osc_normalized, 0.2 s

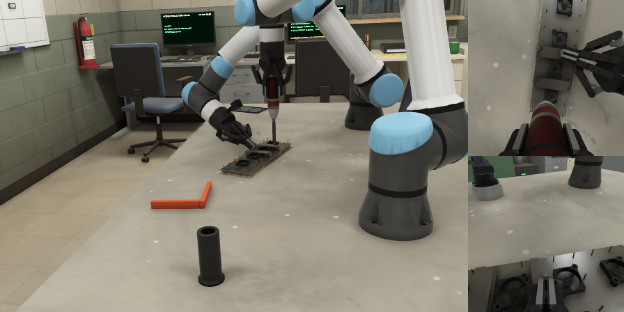R 440 -10 50, -75 43 -50, 50 87 0, 2. L 370 -80 205, 0 -1 -100, 98 -18 0, 36. Camera 209 1367 463, 19 -93 -31, -98 -18 -5

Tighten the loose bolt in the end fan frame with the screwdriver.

[0.000, 0.000, 0.000, 0.000, 0.000, 0.000, 0.98, 0.000, 0.000, -0.036, 0.000, 0.000, 0.000, 0.38]
